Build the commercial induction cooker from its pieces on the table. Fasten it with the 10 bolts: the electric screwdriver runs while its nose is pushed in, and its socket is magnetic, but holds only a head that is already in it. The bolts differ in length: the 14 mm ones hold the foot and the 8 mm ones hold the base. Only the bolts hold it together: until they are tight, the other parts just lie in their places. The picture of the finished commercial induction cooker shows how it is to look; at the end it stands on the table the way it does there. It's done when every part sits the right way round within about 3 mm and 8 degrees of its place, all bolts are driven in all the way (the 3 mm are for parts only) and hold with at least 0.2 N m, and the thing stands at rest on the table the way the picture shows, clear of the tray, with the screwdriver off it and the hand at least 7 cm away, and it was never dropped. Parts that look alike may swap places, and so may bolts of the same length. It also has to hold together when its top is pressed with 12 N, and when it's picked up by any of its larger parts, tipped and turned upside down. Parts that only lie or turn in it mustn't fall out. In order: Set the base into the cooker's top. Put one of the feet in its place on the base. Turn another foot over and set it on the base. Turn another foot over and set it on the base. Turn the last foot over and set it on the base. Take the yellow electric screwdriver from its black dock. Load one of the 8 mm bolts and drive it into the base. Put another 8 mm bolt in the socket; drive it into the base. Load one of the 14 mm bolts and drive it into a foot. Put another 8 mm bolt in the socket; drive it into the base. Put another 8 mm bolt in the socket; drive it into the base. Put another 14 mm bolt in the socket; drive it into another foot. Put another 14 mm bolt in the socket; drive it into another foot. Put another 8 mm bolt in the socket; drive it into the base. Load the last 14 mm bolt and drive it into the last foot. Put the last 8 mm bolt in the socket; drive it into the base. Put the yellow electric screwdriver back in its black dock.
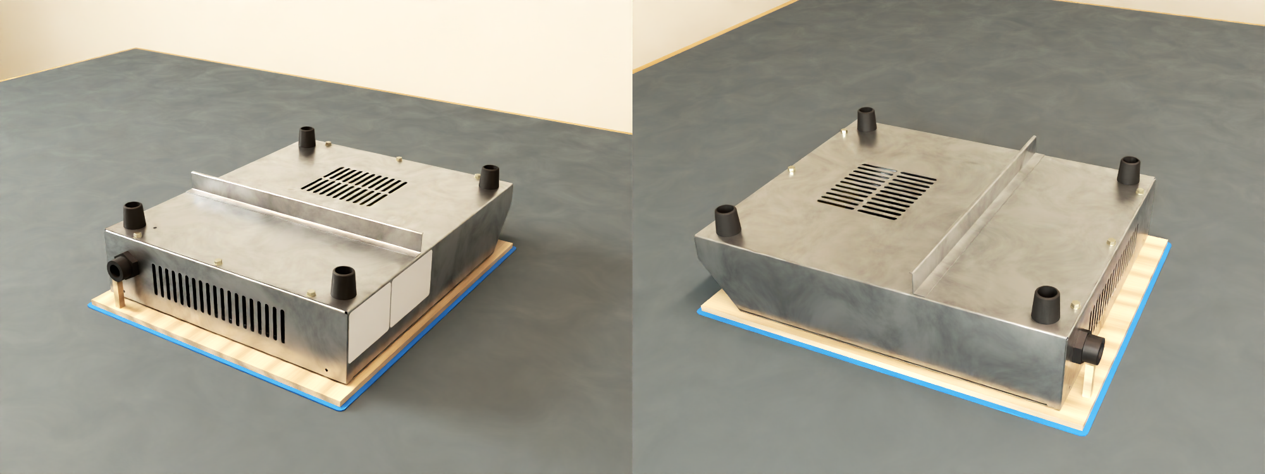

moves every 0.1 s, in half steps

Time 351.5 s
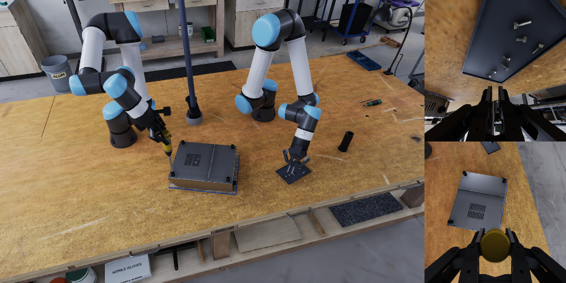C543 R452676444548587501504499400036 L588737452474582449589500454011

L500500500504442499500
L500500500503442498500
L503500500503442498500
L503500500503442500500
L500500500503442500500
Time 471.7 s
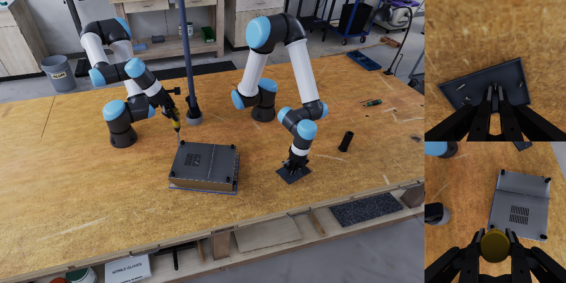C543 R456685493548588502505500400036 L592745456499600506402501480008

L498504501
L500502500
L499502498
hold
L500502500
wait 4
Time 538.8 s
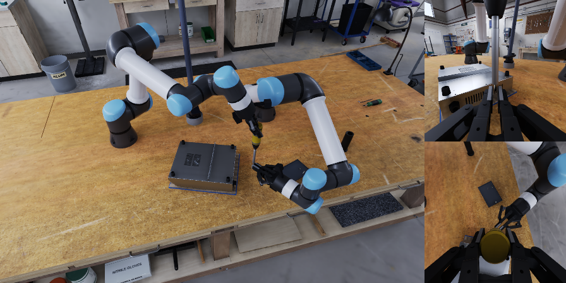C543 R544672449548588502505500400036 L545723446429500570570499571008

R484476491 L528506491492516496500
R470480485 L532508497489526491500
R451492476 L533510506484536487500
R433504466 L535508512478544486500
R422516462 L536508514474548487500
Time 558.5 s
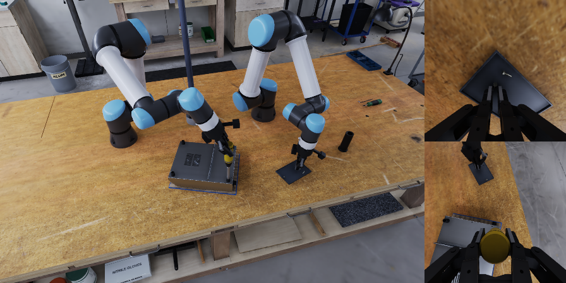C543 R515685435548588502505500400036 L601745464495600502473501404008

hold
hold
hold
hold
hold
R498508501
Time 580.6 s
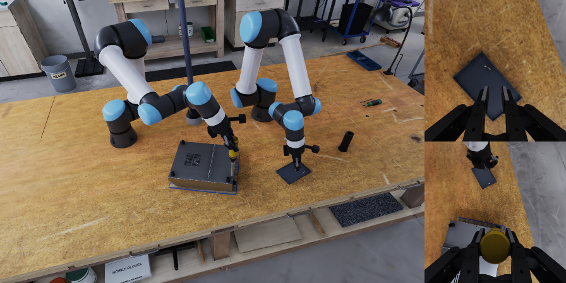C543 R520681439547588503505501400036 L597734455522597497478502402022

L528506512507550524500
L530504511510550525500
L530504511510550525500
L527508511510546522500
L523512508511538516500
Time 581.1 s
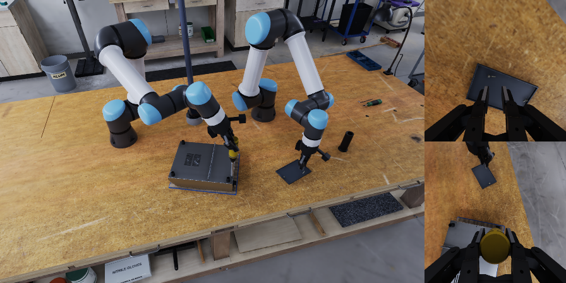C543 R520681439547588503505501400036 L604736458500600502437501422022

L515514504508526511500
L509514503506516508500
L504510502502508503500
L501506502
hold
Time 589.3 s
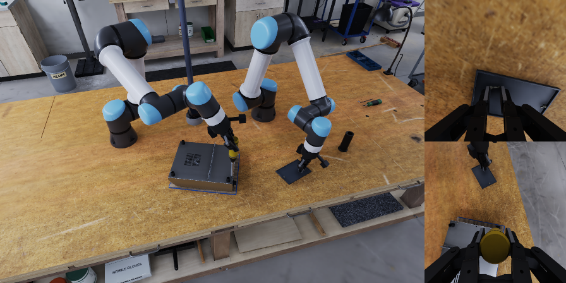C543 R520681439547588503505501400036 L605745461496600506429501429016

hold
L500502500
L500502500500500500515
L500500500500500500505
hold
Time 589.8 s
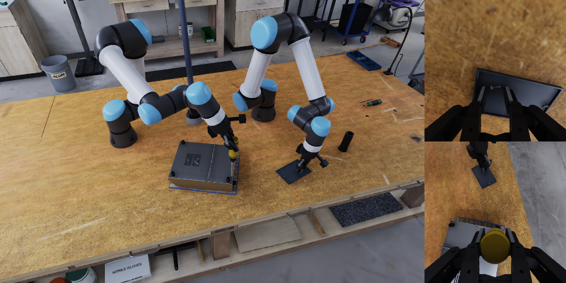C543 R520681439547588503505501400036 L605745462496600506429501429019

hold
hold
hold
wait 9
L500496500
L500488500500498500500
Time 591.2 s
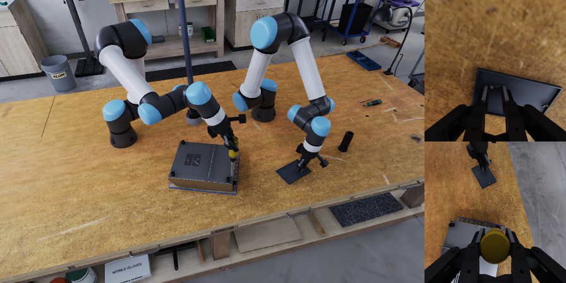C543 R520681439547588503505501400036 L605745462496600506429501429022

L502482499500494500500
L500478497500484500500
L499478498500474500500
L499484498500462500500
L500492497500452500487
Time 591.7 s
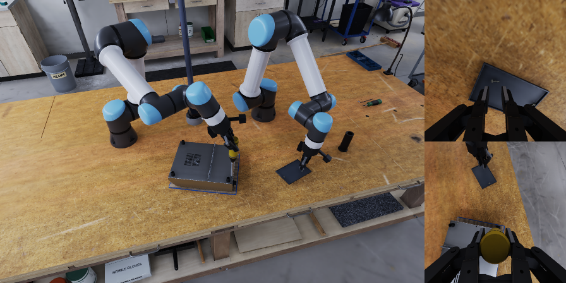C543 R520681439547588503505501400036 L605740461495600505449501414022

L500494497500446500500
L500494497500446500500
L500496497500446500500
L500496497500444500500
L499496498499446498500
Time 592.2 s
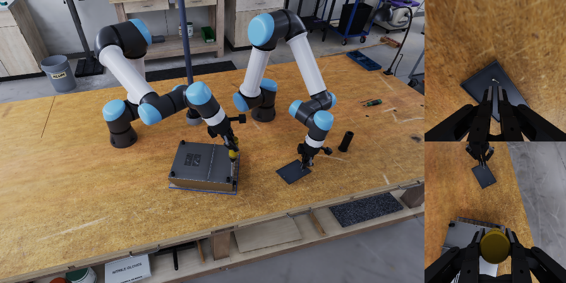C543 R520681439547588503505501400036 L605738460494600501499501400007

L499494498499446498500
L500494497500446500500
L500496497500444500500
L499496496500444500500
L499498496500448500500
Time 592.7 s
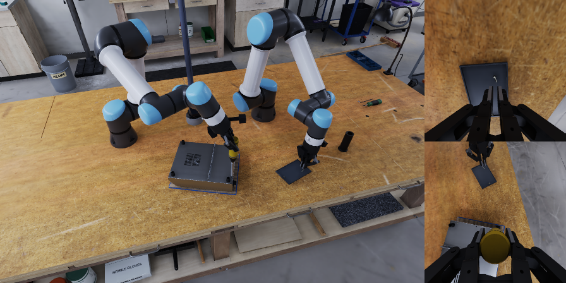C543 R520681439547588503505501400036 L605737460495600498549501413007

L500502497500454500500
L500506500500462500500
L500510500500474500500
L500510500502486499500
L500508500502492499500
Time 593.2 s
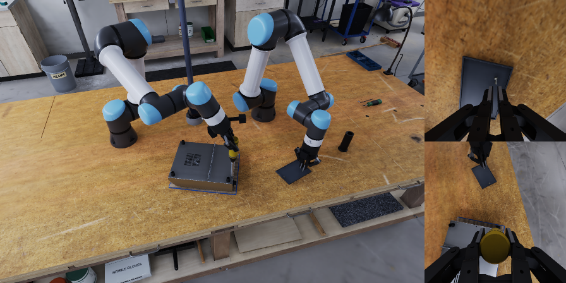C543 R520681439547588503505501400036 L605739459497600498570501429007

L499504498500498500500
hold
L500500500
hold
hold
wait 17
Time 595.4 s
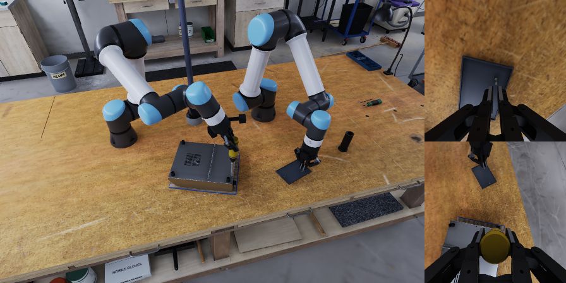C543 R520681439547588503505501400036 L605739459497600498570501429007

hold
hold
hold
hold
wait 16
R500502500 L500502500
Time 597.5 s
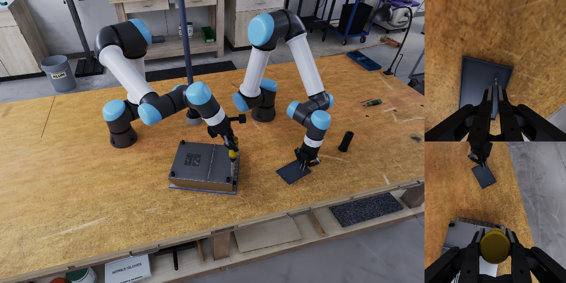C543 R520681439547588503505501400036 L605739459497600498570501429007

R499506498 L500504500
R499510498 L499510498
R500510500 L500512497
R500508500 L500516497
R500506500 L499514498
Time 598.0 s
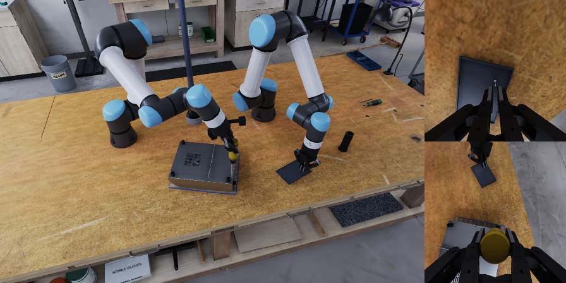C543 R520684439547588503505501400036 L605742459497600498570501429007

R500504500 L499512498
R500504500 L500508500
R498502501 L500506500
R498502501 L502506499
L500506500
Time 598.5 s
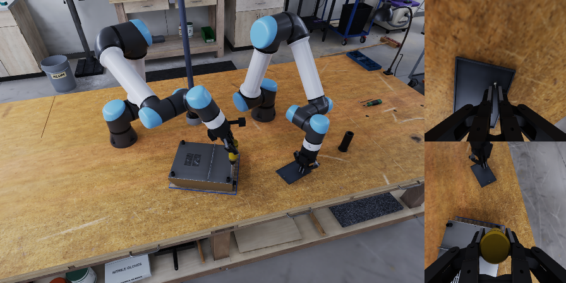C543 R519685439547588503505501400036 L605745459497600498570501429007

L500506500
hold
hold
hold
hold
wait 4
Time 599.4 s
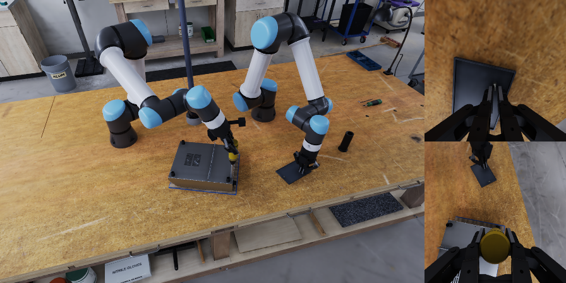C543 R519685439547588503505501400036 L605745459497600498570501429007

R503502500
R502502503
R500502503
R497502502
R496502501
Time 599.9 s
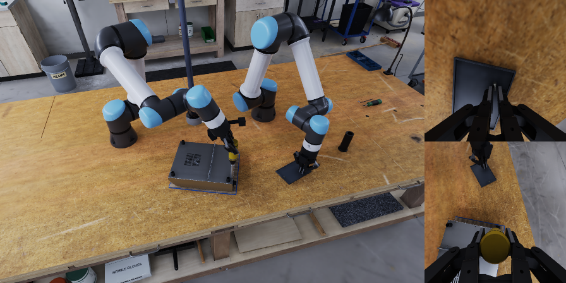C543 R519685439547588502505500400036 L605745459497600498570501429007

R497502500
R498502497
R501502494
hold
R503502498
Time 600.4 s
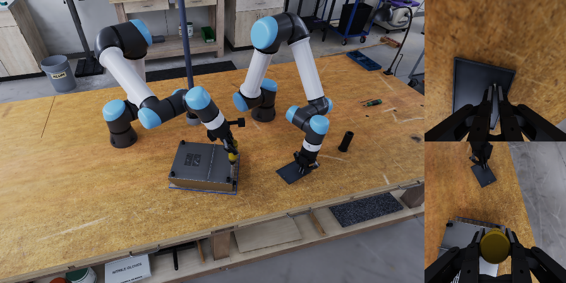C543 R519685438547588504505502400036 L605745459497600498570501429007

R504502499
R504502502
R502502503
R501502504
R498502504
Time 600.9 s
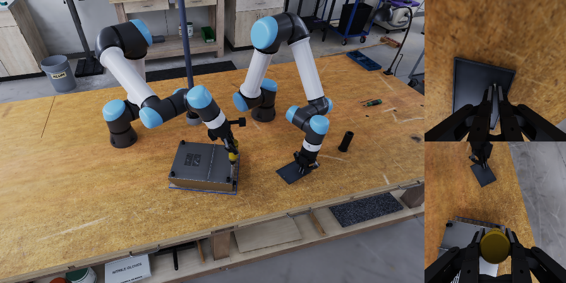C543 R520685439546589503505501400036 L605745459497600498570501429007

R498502501
R499502498
R500500497
hold
hold
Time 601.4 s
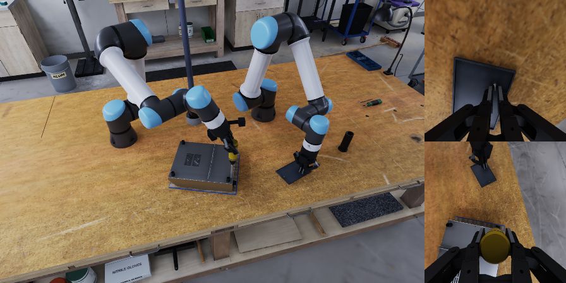C543 R519685439547588503505501400036 L605745459497600498570501429007

R500502500
hold
hold
R500504500
hold
R500506500
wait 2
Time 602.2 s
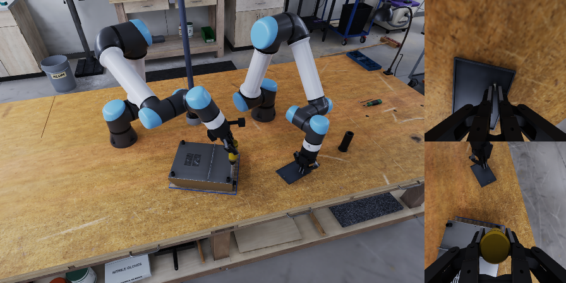C543 R519686439547588503505501400036 L605745459497600498570501429007

R498504501
R498506501
hold
hold
hold
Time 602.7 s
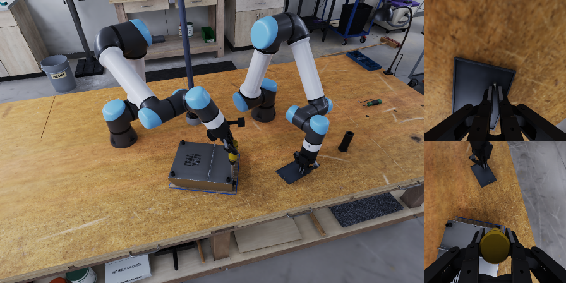C543 R519686439547588503505501400036 L605745459497600498570501429007

hold
R500506500
hold
hold
hold
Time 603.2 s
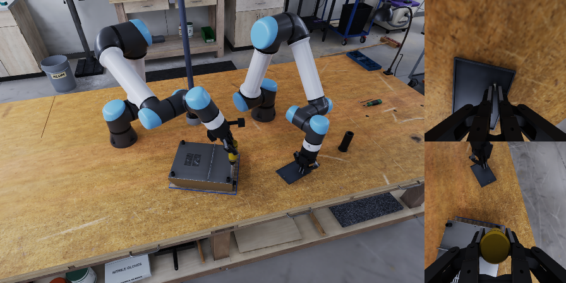C543 R519686439547588503505501400036 L605745459497600498570501429007

hold
hold
hold
hold
hold
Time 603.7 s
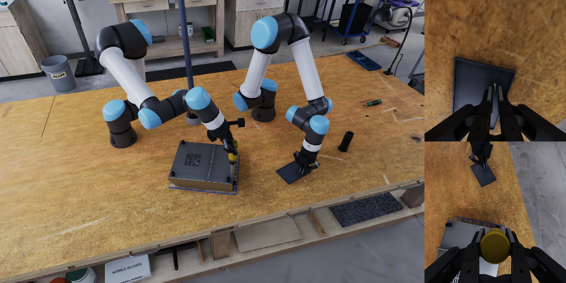C543 R519686439547588503505501400036 L605745459497600498570501429007

hold
hold
R500506500
hold
hold
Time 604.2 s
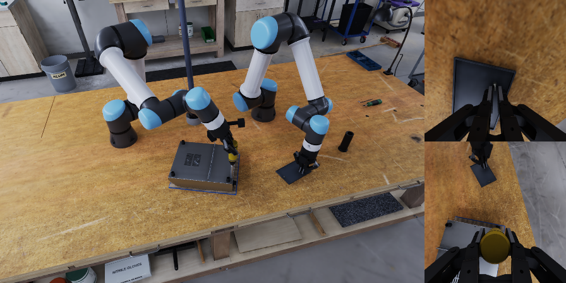C543 R519686439547588503505501400036 L605745459497600498570501429007

hold
R500506500
hold
hold
hold
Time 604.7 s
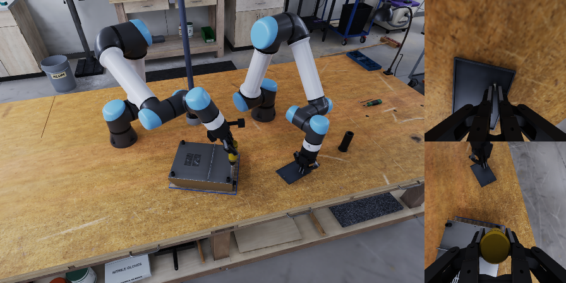C543 R519686439547588503505501400036 L605745459497600498570501429007

R500506500
hold
hold
R500506500
hold
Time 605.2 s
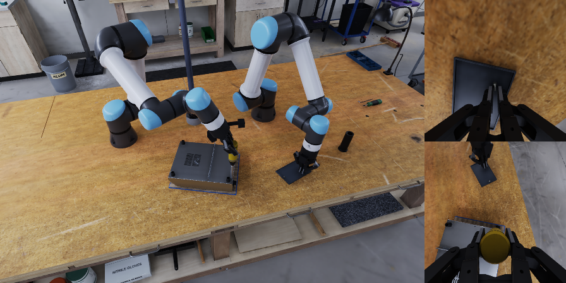C543 R519687439547588503505501400036 L605745459497600498570501429007

hold
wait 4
L500502500500500500493
R500502500
R500498500
R500490500
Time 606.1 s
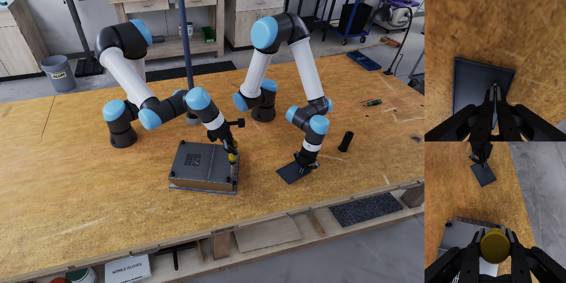C543 R519686439547588503505501400036 L605745459497600498570501429002

R500482500
R500472500
R498468501 L500500500500500500508
R500478500
R502488499 L501496502
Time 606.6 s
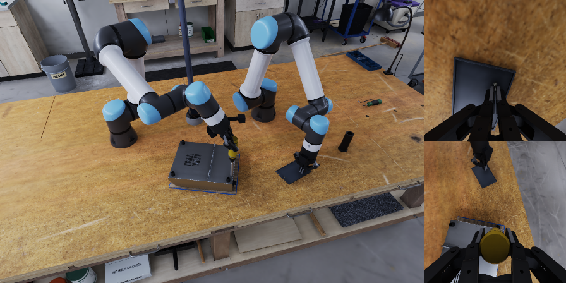C543 R519681439547588503505501400036 L605745459497600498570501429002

hold
hold
hold
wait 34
R501496502
R504496502
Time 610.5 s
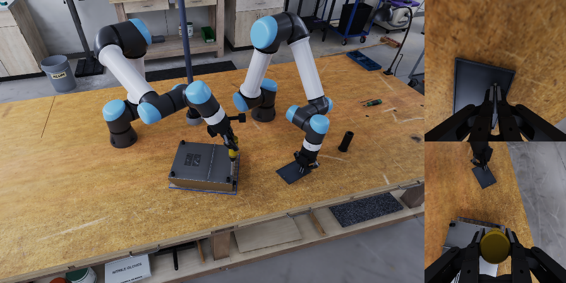C543 R520680439547588503505501400036 L605745459497600498570501429003

R512490506 L497494500
R527482511 L497484500502498499500
R547470518 L493472497505492497500
R566460527 L484458494511486492500
R573456532 L475450493520478486500
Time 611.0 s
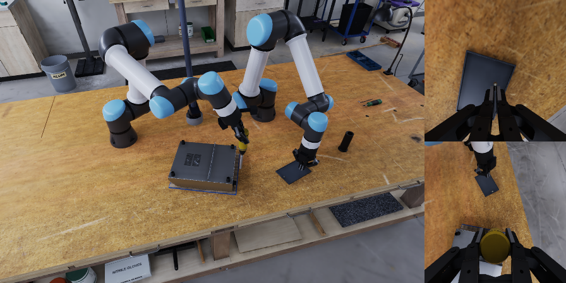C543 R532674444546589503505501400036 L603738458501600503576501435003

R573460532 L463444489526470482500
R562470525 L458442488532464480500
R543484516 L455446488535462480500
R523494508 L455452488539462483500
R509500503 L455458488540462487500
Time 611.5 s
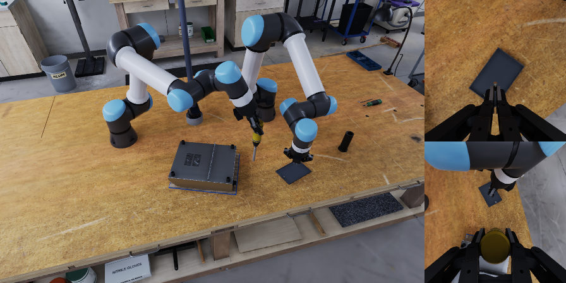C543 R544669449546588503505501400036 L591723455513593535593500464003

L453464489541462489500
L452468487542462490500
R498498501 L452474487543460495500
L450480488543460499500
R500498500 L450486488543460502500
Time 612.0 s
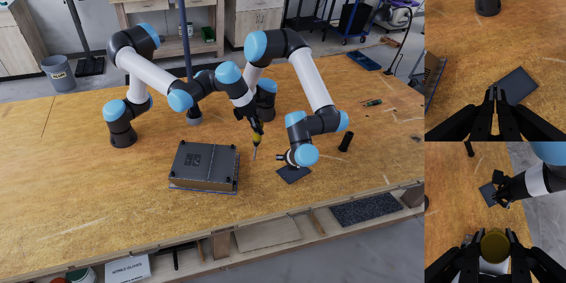C543 R544669449547588503505501400036 L578715452501573568600500499003

L452490487542460505500
L451496486543458509500
L449502487542460512500
L451506486541460513500
L450512484540458516500
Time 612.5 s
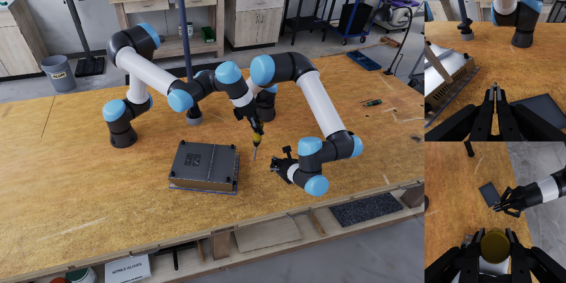C543 R544669449547588503505501400036 L564715448469544585594500534003

L451518483540460519500
L451524483538460520500
L453526484535460522500
L454528486530462523500
L457526494525466522500
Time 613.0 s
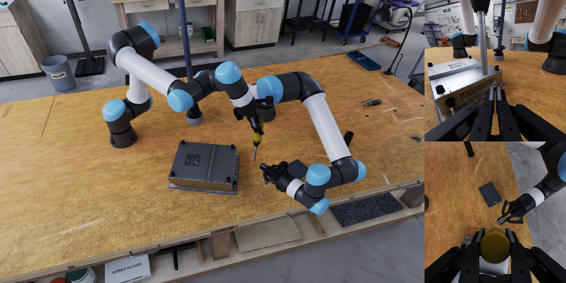C543 R544669449547588503505501400036 L551721445437509577577500564003

L461518503518476515500
L467512508511484509500
L476504512
L487500509
L493500505
